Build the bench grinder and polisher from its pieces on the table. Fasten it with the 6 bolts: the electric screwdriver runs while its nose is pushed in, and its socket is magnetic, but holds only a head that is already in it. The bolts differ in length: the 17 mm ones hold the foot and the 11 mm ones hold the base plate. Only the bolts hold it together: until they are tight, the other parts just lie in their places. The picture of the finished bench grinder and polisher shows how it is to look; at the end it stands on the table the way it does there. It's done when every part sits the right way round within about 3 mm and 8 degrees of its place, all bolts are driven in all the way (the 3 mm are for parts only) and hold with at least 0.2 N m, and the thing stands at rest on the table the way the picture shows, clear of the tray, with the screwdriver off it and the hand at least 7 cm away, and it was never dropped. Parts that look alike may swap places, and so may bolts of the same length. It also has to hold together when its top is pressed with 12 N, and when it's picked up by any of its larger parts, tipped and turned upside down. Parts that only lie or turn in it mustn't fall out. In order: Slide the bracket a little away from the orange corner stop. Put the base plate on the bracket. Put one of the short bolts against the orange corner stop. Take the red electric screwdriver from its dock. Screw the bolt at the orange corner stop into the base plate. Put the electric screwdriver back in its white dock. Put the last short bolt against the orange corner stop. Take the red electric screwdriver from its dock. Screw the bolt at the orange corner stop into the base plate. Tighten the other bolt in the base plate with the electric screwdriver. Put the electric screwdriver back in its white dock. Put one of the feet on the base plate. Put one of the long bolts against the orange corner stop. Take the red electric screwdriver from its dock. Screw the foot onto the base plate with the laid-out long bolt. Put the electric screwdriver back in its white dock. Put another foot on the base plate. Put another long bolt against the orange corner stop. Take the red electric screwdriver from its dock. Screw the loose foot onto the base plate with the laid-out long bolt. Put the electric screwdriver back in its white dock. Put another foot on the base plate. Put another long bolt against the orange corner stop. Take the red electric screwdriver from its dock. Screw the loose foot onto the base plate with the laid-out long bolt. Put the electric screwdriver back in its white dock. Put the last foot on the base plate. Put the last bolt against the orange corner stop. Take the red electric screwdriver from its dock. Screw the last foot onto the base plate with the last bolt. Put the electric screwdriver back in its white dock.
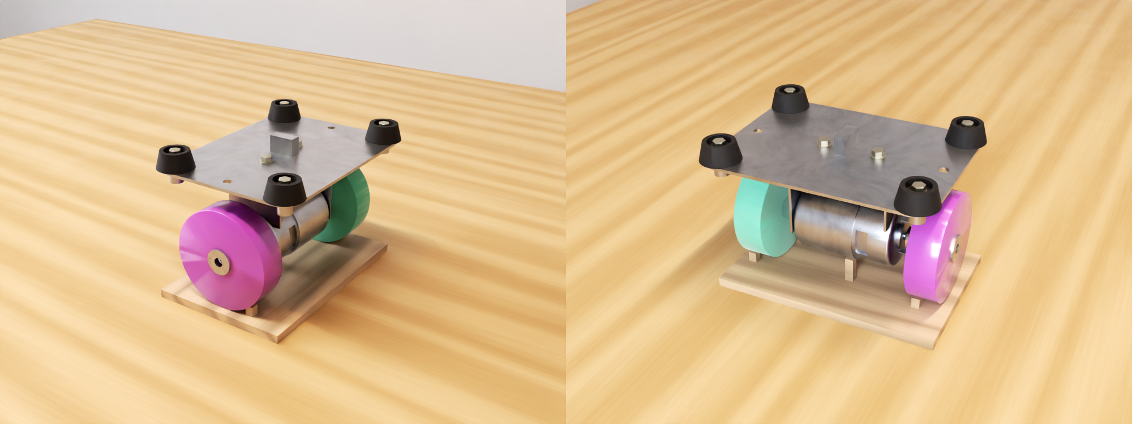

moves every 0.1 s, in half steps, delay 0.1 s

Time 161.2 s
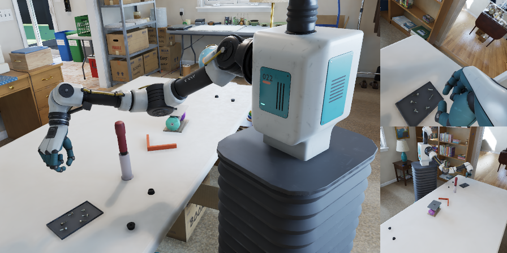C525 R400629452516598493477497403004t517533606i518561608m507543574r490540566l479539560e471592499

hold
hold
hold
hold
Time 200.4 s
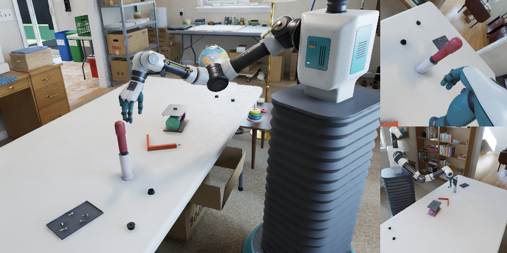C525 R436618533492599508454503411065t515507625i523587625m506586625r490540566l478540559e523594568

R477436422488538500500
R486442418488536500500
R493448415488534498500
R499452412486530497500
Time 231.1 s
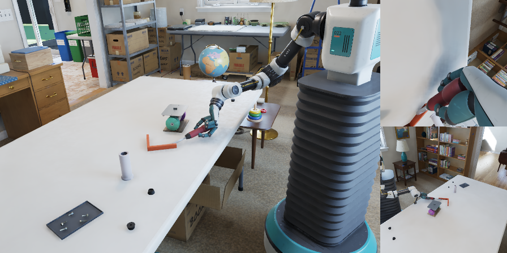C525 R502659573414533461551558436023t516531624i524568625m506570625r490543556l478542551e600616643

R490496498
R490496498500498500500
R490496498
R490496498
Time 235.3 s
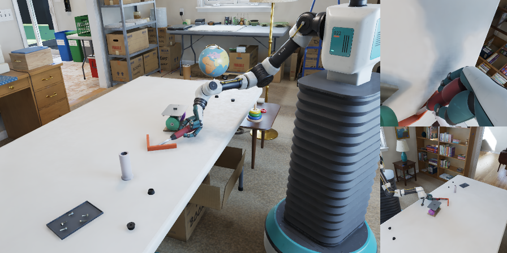C525 R484659573418533454557557441023t516531624i524568625m506570625r490543556l478542551e585612633

R498496498
R501496496500498500500
R503496495
R504496493
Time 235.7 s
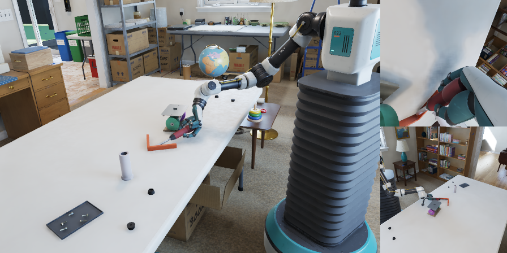C525 R484659572418533453557558441023t515531624i524568625m506570625r490543556l478542551e585612632

R504498491
R504496491
R502496492t500518494
R499496494
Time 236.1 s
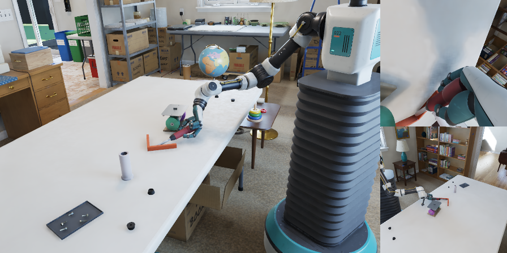C525 R484659571418533454556558441023t515531624i524568625m506569625r490543556l478542551e585613631

R497496495
hold
R497496495
R495496495
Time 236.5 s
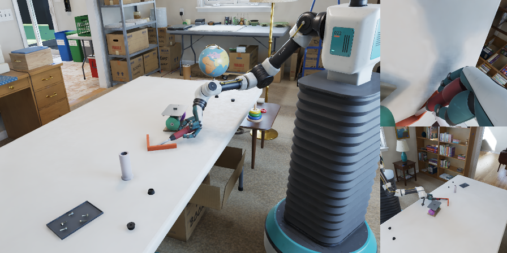C525 R484659571418533454556558441023t515531624i524568625m506569625r490543556l478542551e585613630

hold
R495496495
hold
R495496495t502518494
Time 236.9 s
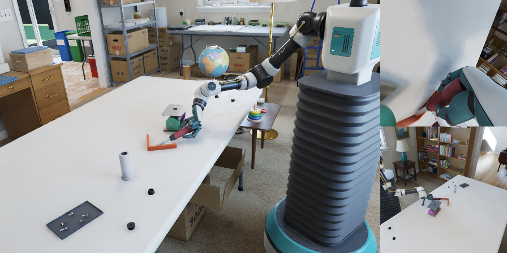C525 R484659571418533454557558441023t514531624i524568625m506570625r490543556l478542551e584613630

R493496494
hold
R493496493
hold
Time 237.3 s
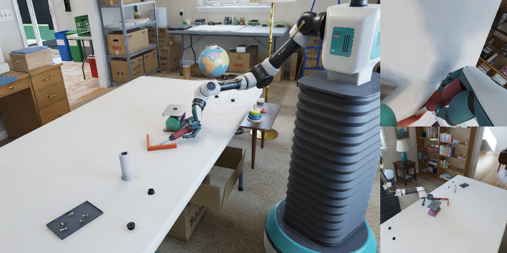C525 R483659571418533453557557441023t514531624i524568625m506569625r490543556l478542551e584613630

R491496494
R491496494
R491496494
R500496498
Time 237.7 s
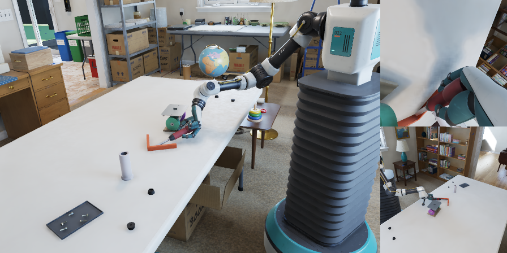C525 R483659571418533453557557441023t514531624i524568625m506569625r490543556l478542551e583612629

R501496496
hold
Rm500490497
hold
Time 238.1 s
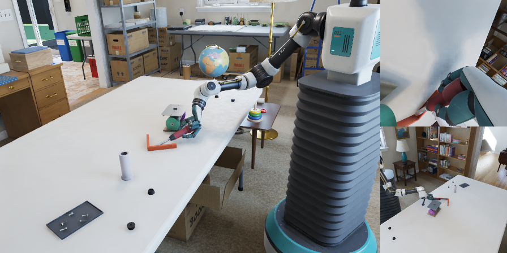C525 R483659571418533453557557441023t514531624i523568625m506569625r490543556l478542551e584613630

Rt503519494
hold
hold
R499494496
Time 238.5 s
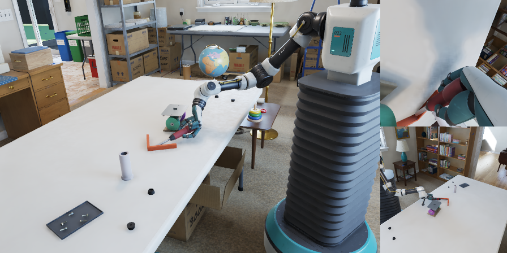C525 R484659571418533453557557441023t515531624i523568625m507569625r490543556l478542551e584613630

R505492495
R508486500
R509478508
R510468512t501519494
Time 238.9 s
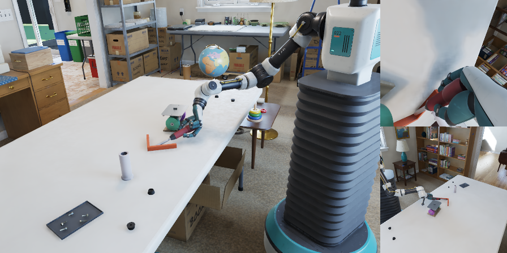C525 R485657571418533453557557441023t516531624i524568625m507569625r490543556l478542551e585612633

R511460515
R510464510t500518494
hold
hold
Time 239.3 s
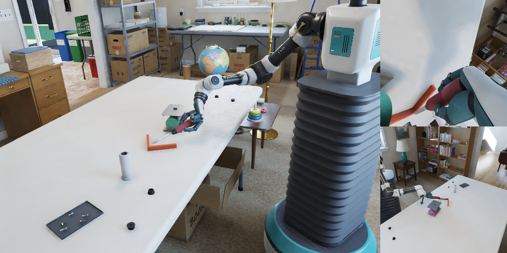C525 R486651574418534453557557441023t516531624i524568625m507569625r490543556l478542551e585610638

hold
R502494498
hold
hold
hold
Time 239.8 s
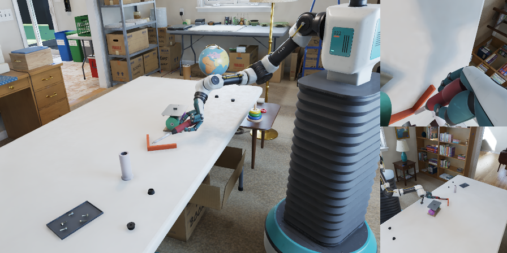C525 R486651574418533453557557441023t516531624i524568625m507569625r490543556l478542551e585610638

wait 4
Rt499518494
hold
hold
Rt500518494
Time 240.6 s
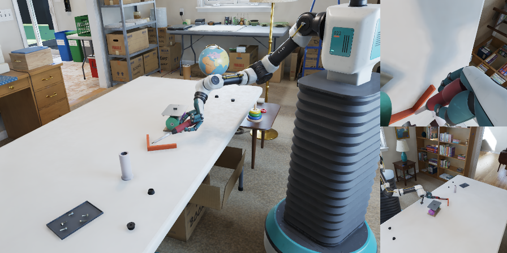C525 R486651574418533453557557441023t515531624i524568625m507570625r490543556l478542551e585610638

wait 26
R502490500t501518494
R502484500m500489496
R502476500
R500468500500502500500
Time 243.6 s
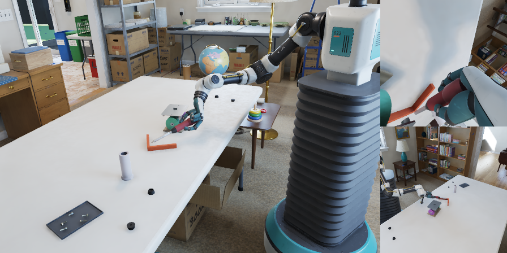C525 R486649574418533453557557441023t516531624i524568625m507569625r490543556l478542551e585609639

R498458500499508496500
R494450499498512491500
R485444501497520487500
R481440504495526485500
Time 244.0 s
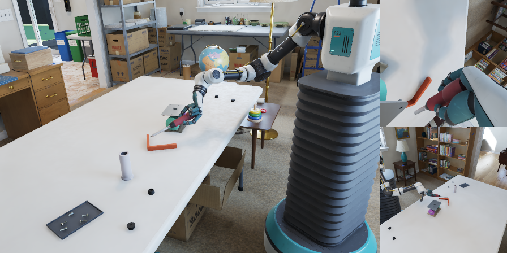C525 R484641574417538460555553436023t516531624i524568625m507569625r490543556l478542551e583607640

R478438506494534480500
R478438508492538478500
R477440512490542478500
R481440514490544478500
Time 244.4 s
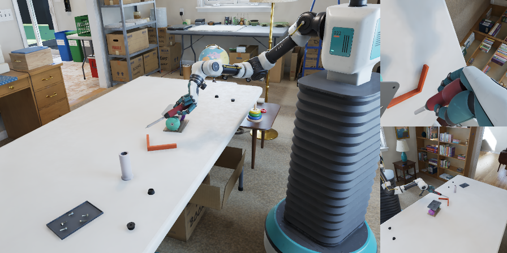C525 R478629577415550480543541420023t516531624i524568625m507569625r490543556l478542551e579604638

R485442515488544479500
R487446516488544481500
R488448518486546481500
R490450518486546481500
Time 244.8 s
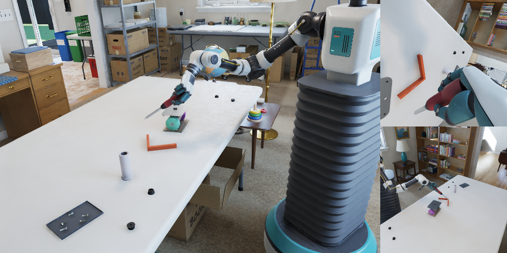C525 R475619581421562502520528406023t516531624i524568625m507569625r490543556l478542551e575602635

R492454519486546481500
R494456519483548482500
R496462520483546484500
R498462520482546486500
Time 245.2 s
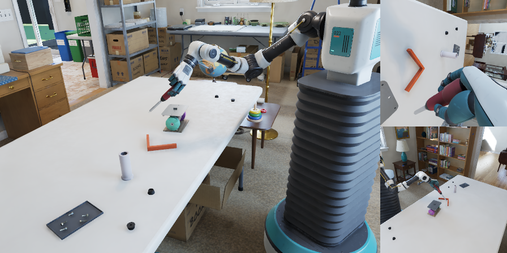C525 R473612587434573519490516402023t516531624i524568625m507569625r490543556l478542551e572600633

R498464518482548486500
R500466518482548486500
R500468518480546488500
R500468518480546490500
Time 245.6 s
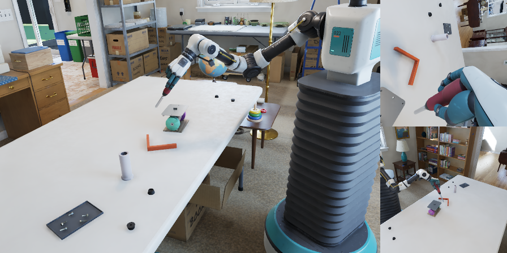C525 R473606591450582528458505409023t516531624i523568625m507569625r490543556l478542551e569599631

R500470518480546490500
R500472518480546490500
R500474518479548492500
R503476517481548492500t500518494
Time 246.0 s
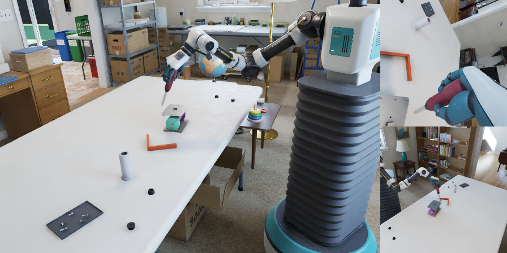C525 R473602595467590528430497429023t516531624i523568625m507569625r490543556l478542551e567597628

R503478517481546494500
R501478516479546494500
R502480519478548496500
R503480517480548496500
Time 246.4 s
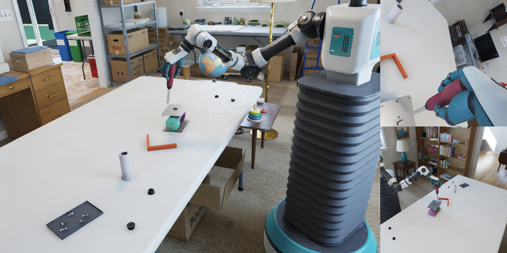C525 R473599599480595523410492458023t515531624i523568625m507569625r490543556l478542551e566596626

R503480517480548496500
R503482517478548498500
R503484517478548498500
R504486519480546498500
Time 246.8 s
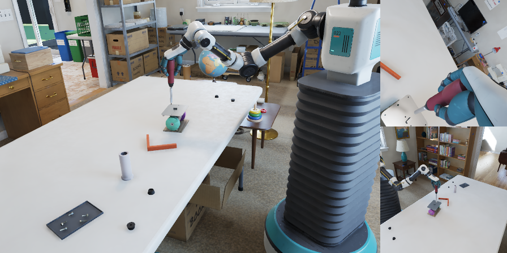C525 R473596602489599513401490493023t515531624i523568625m507569625r490543556l478542551e564595624

R505488517482546500500
R505490517482546500500
R503494513484540501500m499489496
R504500511487534502500
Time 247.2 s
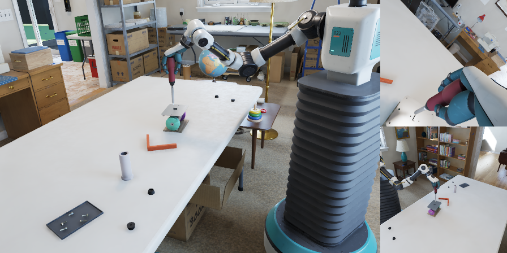C525 R474596606492600502404492526023t515531624i523568625m507569625r490543556l478542551e564595622

R504510509492526500500t502518494
R505516507496516501500
R504516503
R504516501
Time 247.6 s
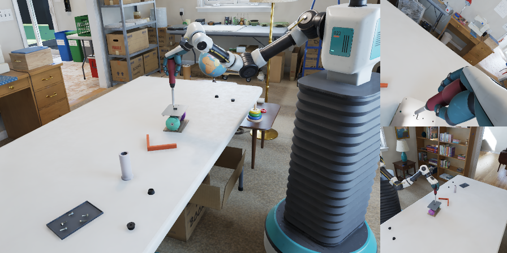C525 R474600607491600499408493539023t515531624i523568625m506569625r490543556l478542551e565596622

R504512499
R504506499
hold
hold
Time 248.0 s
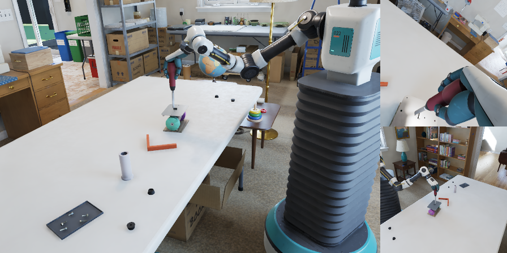C525 R474602607491600499408492539023t515531624i523568625m506569625r490543556l478542551e566597623

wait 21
Rt501518494
hold
hold
hold
hold
hold
hold
hold
hold
hold
hold
hold
hold
hold
hold
hold
hold
hold
hold
R502494500500502500500t501517495
R504496501502502498500
R504498501
R504500501502500498500t501518494
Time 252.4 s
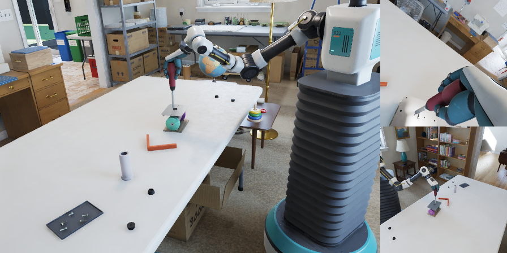C525 R474603607492600500408493539023t515530624i523567625m506569625r490543556l478542551e566597622

Rt501519494
hold
R504494499500500500500
hold
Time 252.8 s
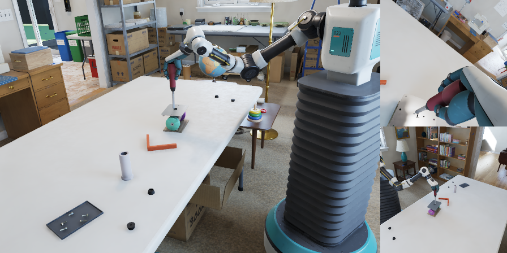C525 R474604607493600500408493539023t515530624i523567625m506569625r490543556l478542551e566598622

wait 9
Rm500490497
hold
hold
hold
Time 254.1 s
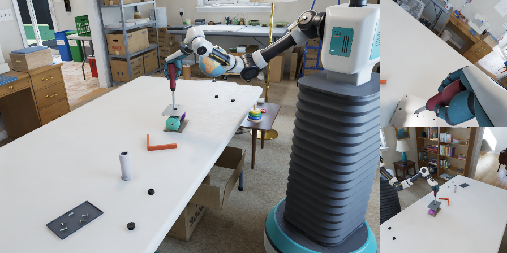C525 R474604607493600500408493539023t515530624i523567625m506569625r490543556l478542551e566598622

hold
hold
hold
Rt502519494
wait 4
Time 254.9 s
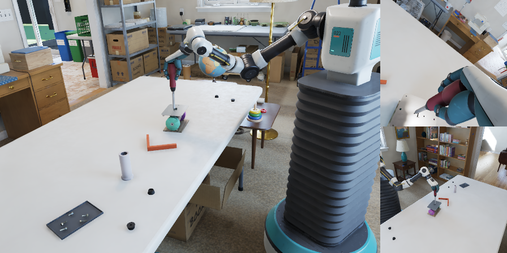C525 R474604607493600500408493539023t515530624i523567625m506569625r490543556l478542551e566598622

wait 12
R504492499
R505492497
R505494497
hold
R504498499
R504498501
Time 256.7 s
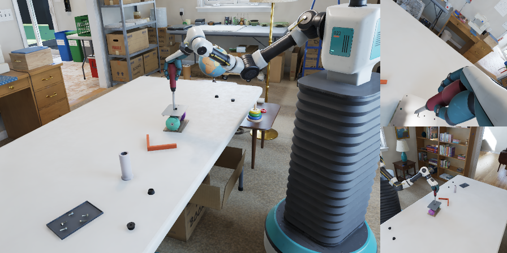C525 R474604607493600500408493539023t515530624i523567625m506569625r490543556l478542551e566598621

R504498501
hold
R502496498
R502496498
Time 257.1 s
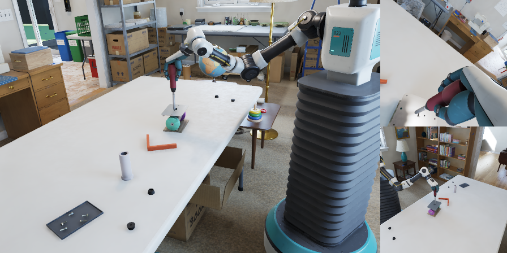C525 R474605607493600500408493539023t515530624i523567625m506569625r490543556l478542551e566598622

R502496500
R502496500
R502498500
R504498499
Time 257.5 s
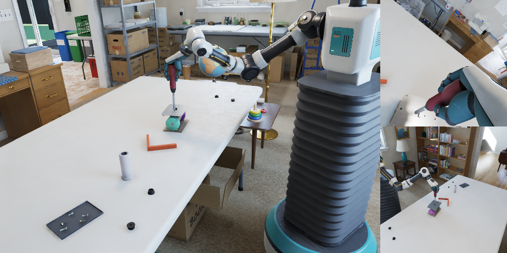C525 R474605607493600500408493539023t515530624i523567625m506569625r490543556l478542551e566598622

R504498499
hold
R502498498
hold
R504494499
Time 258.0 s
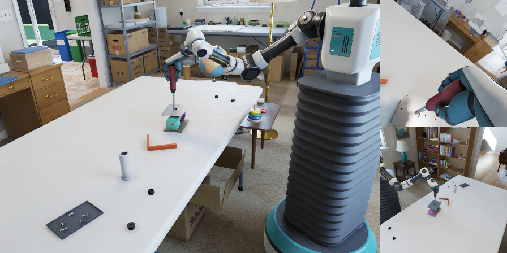C525 R474606607493600500408493539023t515530624i523567625m506569625r490543556l478542551e566599622

hold
R502494500
hold
hold
hold
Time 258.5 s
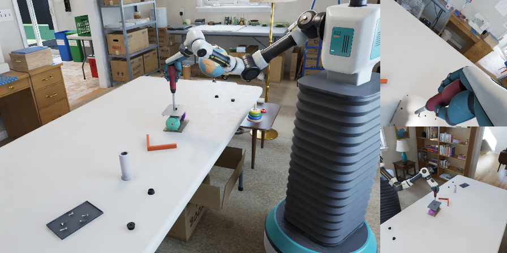C525 R474606607493600500408493539023t515530624i523567625m506569625r490543556l478542551e566599622

Ri499492498
hold
Rt501519494
hold
hold
hold
Rm499490496
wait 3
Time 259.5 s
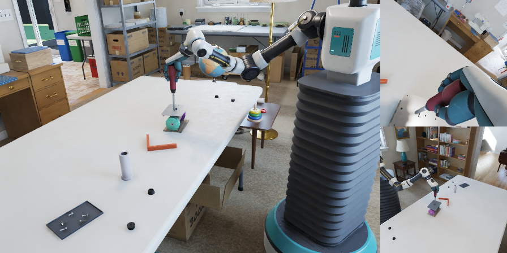C525 R474606607493600500408493539023t515530624i523567625m505568625r490543556l478542551e566599622

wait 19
R504496499
R504498499
R504502501
R504504501
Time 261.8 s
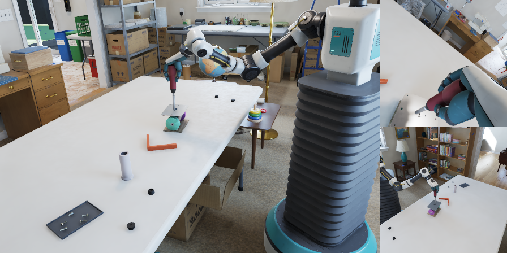C525 R474606607493600500408493539023t515530624i523567625m505568625r490543556l478542551e567599622

R502506500t500519494m501491497
R502506498
R502506498
Rt501519494
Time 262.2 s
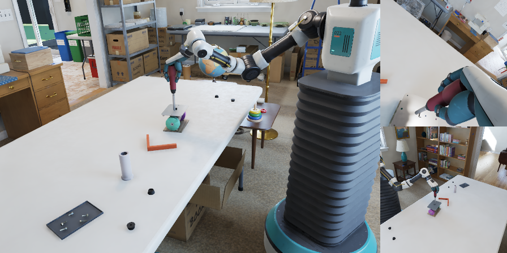C525 R474606607492600500408493539023t514530624i523567625m507569625r490543556l478542551e567599622

Rt502519494
R504506501
hold
hold
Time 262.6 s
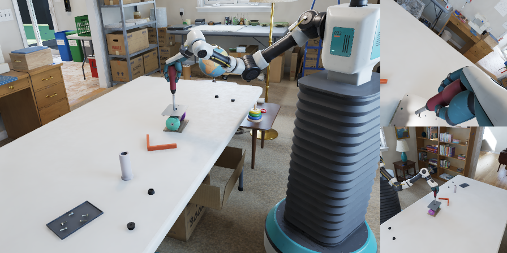C525 R474607607492600500408493539023t514530624i523567625m507569625r490543556l478542551e567599622

R502504498
hold
Rt503519494
hold
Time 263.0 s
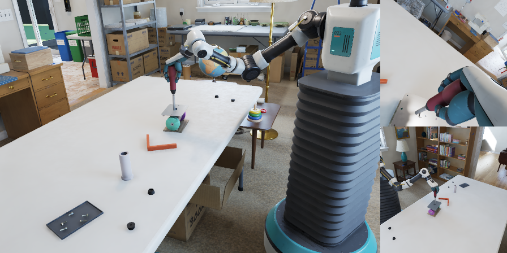C525 R474607607492600500408493539023t514530624i523567625m507569625r490543556l478542551e567599622

hold
hold
hold
hold
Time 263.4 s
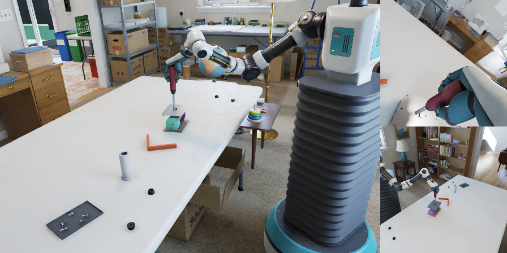C525 R474607607492600500408493539023t515530624i523567625m507569625r490543556l478542551e567599622

hold
hold
hold
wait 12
Rt503519494
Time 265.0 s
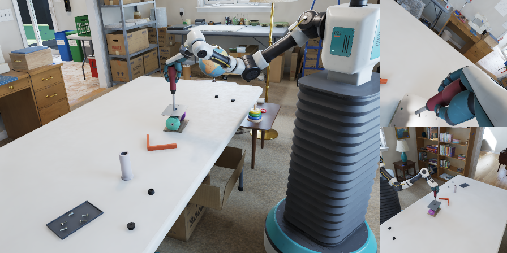C525 R474607607492600500408493539023t515530624i523567625m507569625r490543556l478542551e567599622

hold
hold
Rt502519494
hold
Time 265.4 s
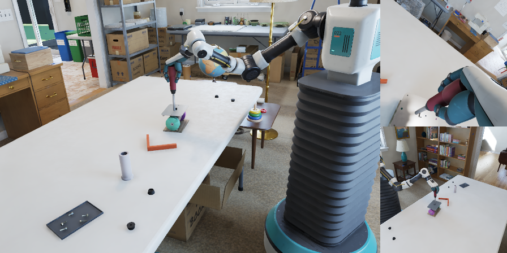C525 R474607607492600500408493539023t516530624i523568625m507569625r490543556l478542551e567599622

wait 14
R504496499t501519494
R504488499
R502482498
R502474500
R504462501
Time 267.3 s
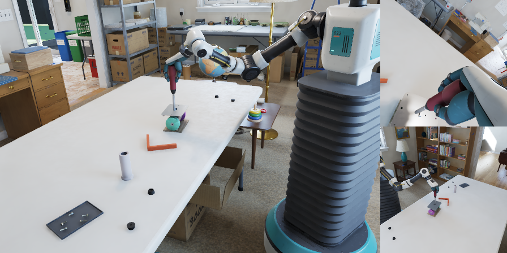C525 R474606607493600500408494539023t515530624i523568625m507569625r490543556l478542551e566598621

R505460497
R503466486500496498500
R499474473498490498500
R493480454498484498500
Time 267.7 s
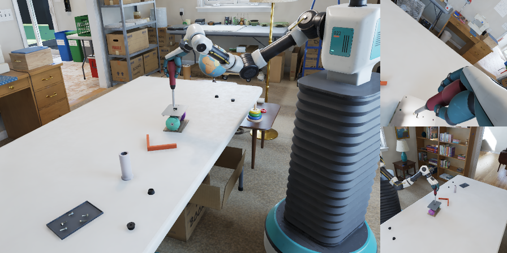C525 R474599605494600500407494538023t515530624i523568625m507569625r490543556l478542551e564596618

R491486435497476495500
R491486414497470495500t502519494
R491486402497466495500
R493482393496462497500
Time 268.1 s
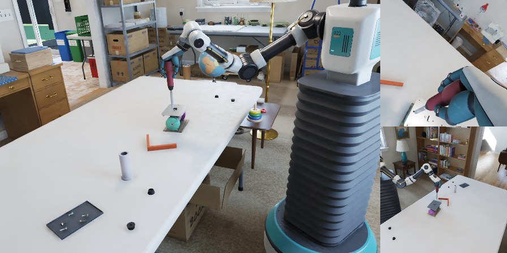C525 R471598590498600497402498520023t515530624i523568625m507569625r490543556l478542551e561593604

R495478395498462500500
R499472394498462502500
R503468394499464504500
R509464396499464504500
